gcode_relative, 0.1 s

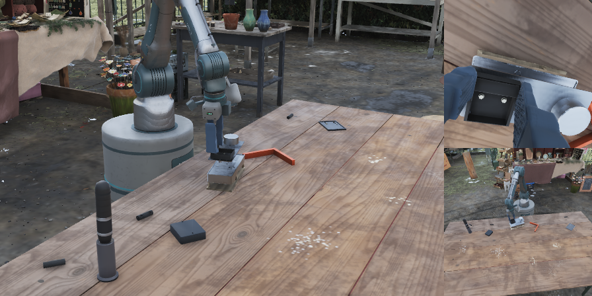R 410 -194 134, -3 15 -99, -24 96 16, 47. Base. Camera 1201 -1588 703, -46 82 -34, 87 49 1

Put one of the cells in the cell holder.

G91 G1 X-0.3 Y-0.1 Z-0.6 A0.3 B0.1 C0.0 S39.2
